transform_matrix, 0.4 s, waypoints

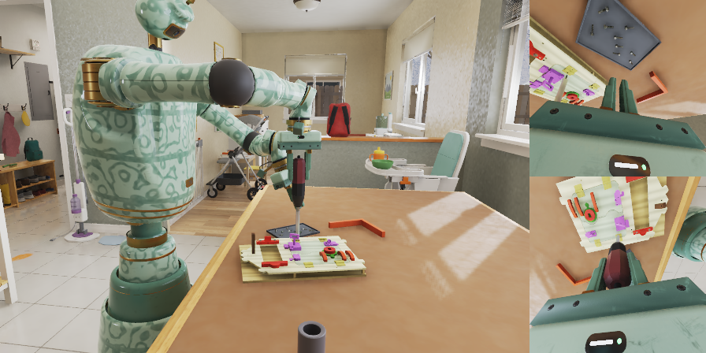R 488 -58 221, 1 -1 -100, -96 -26 -1, 34. L 485 68 102, 39 -6 -92, 48 86 15, 8. Base. Camera 536 -992 410, -15 97 -20, 99 15 0
right matrix: 0.263 -0.965 0.009 0.488 -0.965 -0.263 -0.006 -0.058 0.008 -0.007 -1.000 0.221; gripper: 0.034
left matrix: -0.783 0.482 0.392 0.485 0.502 0.863 -0.057 0.068 -0.366 0.152 -0.918 0.102; gripper: 0.008
base: 0.000 0.000 0.000

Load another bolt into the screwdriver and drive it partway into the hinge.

right matrix: 0.263 -0.965 0.009 0.488 -0.965 -0.263 -0.006 -0.057 0.008 -0.007 -1.000 0.222; gripper: 0.024
left matrix: -0.979 -0.163 0.126 0.495 -0.167 0.986 -0.017 0.087 -0.121 -0.038 -0.992 0.098; gripper: 0.009
